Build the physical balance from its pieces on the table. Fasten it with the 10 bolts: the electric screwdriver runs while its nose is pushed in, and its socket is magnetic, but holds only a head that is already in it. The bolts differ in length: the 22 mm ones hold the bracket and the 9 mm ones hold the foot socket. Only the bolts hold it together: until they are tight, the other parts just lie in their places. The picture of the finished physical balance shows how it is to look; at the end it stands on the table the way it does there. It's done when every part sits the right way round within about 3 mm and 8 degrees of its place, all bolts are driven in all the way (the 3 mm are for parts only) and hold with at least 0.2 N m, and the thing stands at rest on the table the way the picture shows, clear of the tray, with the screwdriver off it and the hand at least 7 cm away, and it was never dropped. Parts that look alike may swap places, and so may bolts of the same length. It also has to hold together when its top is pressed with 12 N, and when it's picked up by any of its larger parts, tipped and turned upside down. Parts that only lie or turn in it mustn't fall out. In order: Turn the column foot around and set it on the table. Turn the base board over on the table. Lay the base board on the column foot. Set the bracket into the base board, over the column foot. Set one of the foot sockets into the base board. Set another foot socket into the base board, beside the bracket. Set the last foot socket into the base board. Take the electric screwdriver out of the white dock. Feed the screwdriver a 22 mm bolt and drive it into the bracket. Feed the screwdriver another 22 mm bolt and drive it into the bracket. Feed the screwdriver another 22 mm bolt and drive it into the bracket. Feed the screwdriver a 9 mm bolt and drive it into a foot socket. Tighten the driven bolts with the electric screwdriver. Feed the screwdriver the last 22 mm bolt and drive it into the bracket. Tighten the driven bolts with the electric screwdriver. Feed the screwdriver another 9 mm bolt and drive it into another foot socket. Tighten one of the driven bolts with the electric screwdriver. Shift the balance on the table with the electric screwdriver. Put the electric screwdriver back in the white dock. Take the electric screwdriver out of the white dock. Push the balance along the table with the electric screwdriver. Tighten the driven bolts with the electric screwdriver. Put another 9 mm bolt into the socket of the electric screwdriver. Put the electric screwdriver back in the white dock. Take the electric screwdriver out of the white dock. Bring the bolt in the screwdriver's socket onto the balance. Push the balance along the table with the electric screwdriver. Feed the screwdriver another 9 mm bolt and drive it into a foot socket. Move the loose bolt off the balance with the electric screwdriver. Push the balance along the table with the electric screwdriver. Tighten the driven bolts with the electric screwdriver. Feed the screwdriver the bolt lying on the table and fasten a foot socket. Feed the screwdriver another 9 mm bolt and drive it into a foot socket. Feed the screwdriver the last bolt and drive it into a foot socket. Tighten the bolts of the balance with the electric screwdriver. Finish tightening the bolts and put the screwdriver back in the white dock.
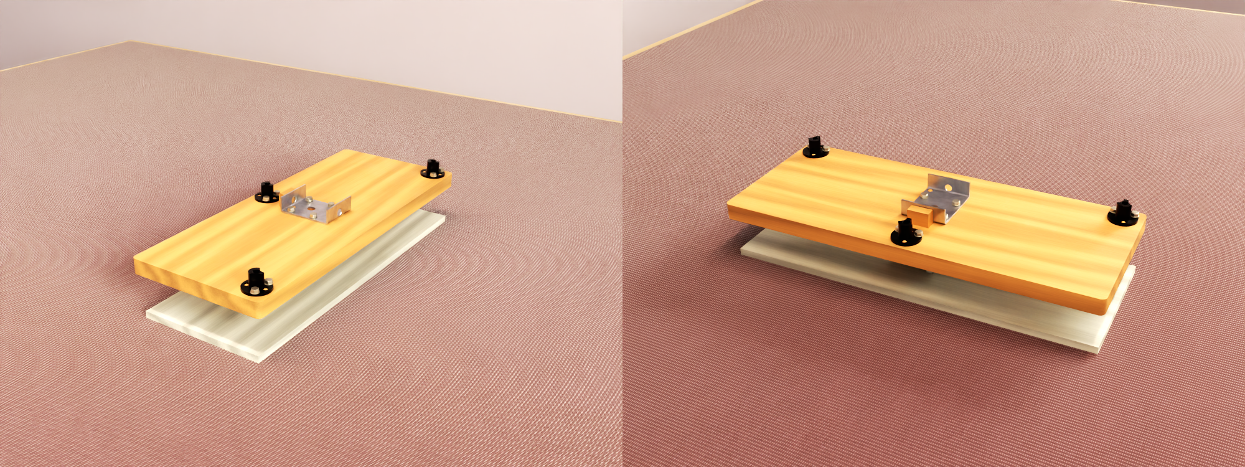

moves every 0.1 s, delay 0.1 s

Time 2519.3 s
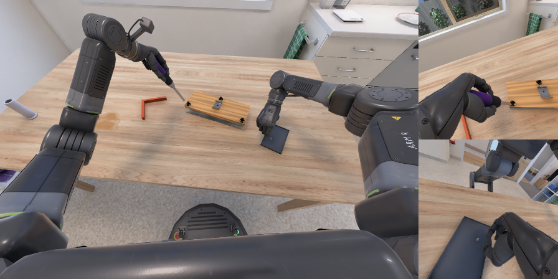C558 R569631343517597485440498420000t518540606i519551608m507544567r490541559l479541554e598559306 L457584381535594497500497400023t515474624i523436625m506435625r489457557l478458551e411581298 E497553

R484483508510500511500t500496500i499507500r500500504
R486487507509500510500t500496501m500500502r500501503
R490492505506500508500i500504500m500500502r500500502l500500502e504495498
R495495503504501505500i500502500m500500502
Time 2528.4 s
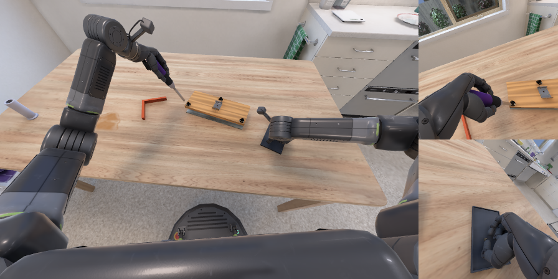C558 R576640339492600506585503553004t517533607i518561608m506543574r490540566l479539560e620557287 L457584381534594497500497400023t515474624i523436625m507435625r489457557l478458551e411581298 E497553

R505499502
R505499502
R504498503
R505498503e500496500
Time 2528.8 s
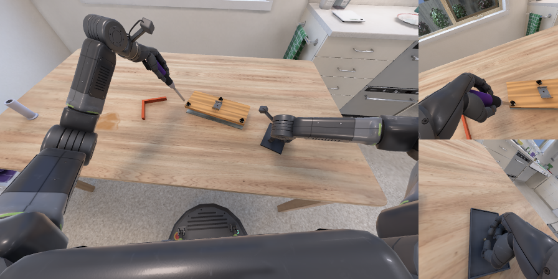C558 R578640341492600506585503553004t517533607i518561608m506543574r490540566l479539560e620557286 L457584381534594497500497400023t515474624i523436625m507435625r489457557l478458551e411581298 E497553

R505498502
R504496501
R504493500
R506487496
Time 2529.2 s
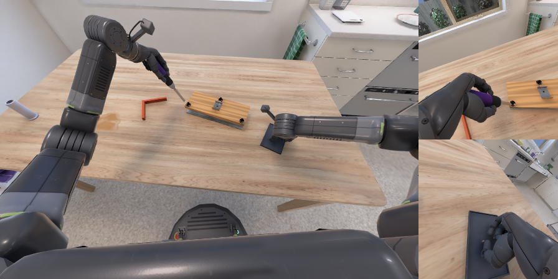C558 R580640342492600506585503553004t517533607i518561608m506543574r490540566l479539560e621556286 L457585381534594497500497400023t515474624i523436625m507435625r489457557l478458551e411581298 E497553

R510483491t500501500
R515480485
R519480481i500499500
R521481479t500501499i500498499
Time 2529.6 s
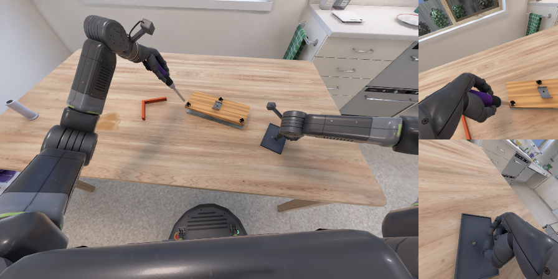C558 R584634339492600506585503553003t517534607i518561608m506543574r490540566l479539560e625554280 L457585381535594497500497400023t515474624i523436625m507435625r489457557l478458551e411581298 E497553

R521482479t500502499i500498499m500500497r500500497l500500498
R519484481t500503499i500498499l500500497
R516486485m500500497r500500497
R510491490i500499500m500500497r500500497l501500497
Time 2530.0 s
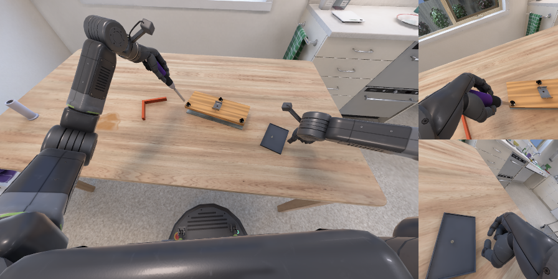C558 R593627332492599507585503553000t517536606i519558607m506543572r490540564l479539558e632551267 L457585381534594497500497400023t515474624i523436625m507435625r489457557l478458551e411581298 E497553

Rt500498501i500501501m500500502r500500502l500500502
Rt500498501m500499503r500501503l500500502
hold
Rm500500502r500500502l500500501
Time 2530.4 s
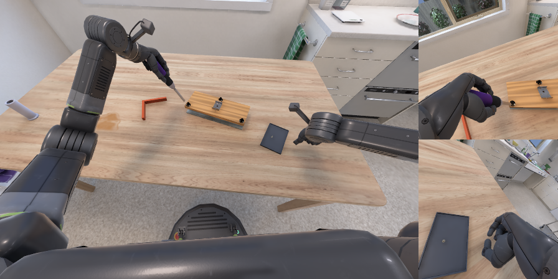C558 R595625329492600506585503553001t517535606i519559608m507543572r490540565l479539558e633551263 L457585382534594497500497400023t515474624i523436625m507435625r489457557l478458551e411581298 E497553

Rl500500501
Rm500501501
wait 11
Lt503475491
hold
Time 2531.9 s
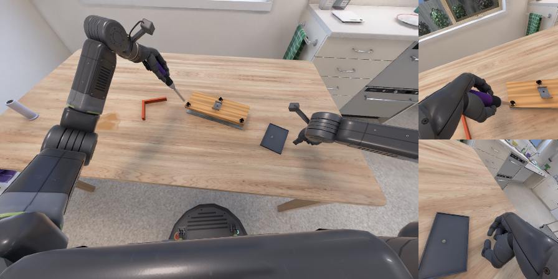C558 R595625329492600506585503553001t517535606i519559608m507543574r490540566l478539559e633551263 L457585381534594497500497400023t515474624i523436625m507435625r489457557l478458551e411581298 E497553

hold
hold
hold
Lt502475492
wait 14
Lt501475492
hold
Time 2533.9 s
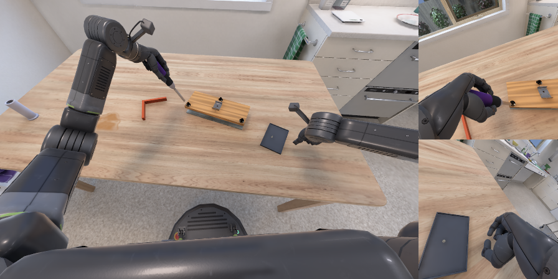C558 R595625329492600506585503553001t517535606i519559608m507543574r490540566l478539559e633551263 L457585381534594497500497400023t515474624i523436625m507435625r489457557l478458551e411581298 E497553

hold
R499499499500498500500
R498499500499496500500
R497500501499491501500
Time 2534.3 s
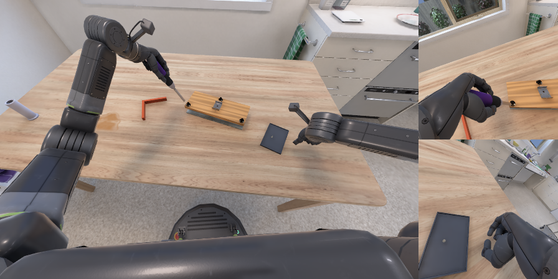C558 R595625329492600506584503554001t517535606i519559608m507543574r490540566l478539559e633551263 L457585381534594497500497400023t515474624i523436625m507435625r489457557l478458551e411581298 E497553

R496500503498486502500
R495500504497481503500
R494499506495477504500
R493499507494474505500 Lt502475491
